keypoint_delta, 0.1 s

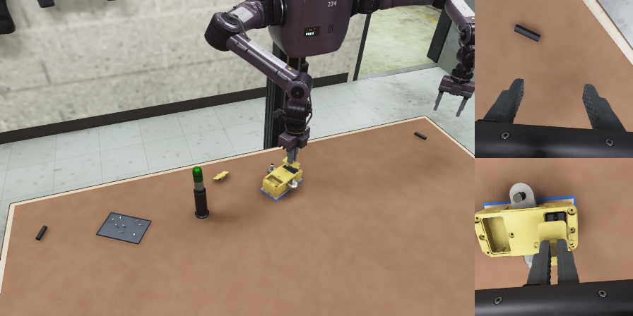R 183 872 1012, 0 100 0, 72 0 69, 7. L 788 811 1219, -7 99 -11, 85 0 -53, 68. Base. Camera 1736, -1 65 76, 100 1 0

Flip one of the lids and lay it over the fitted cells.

R500503500505499505495499496 L500500500 B500500500
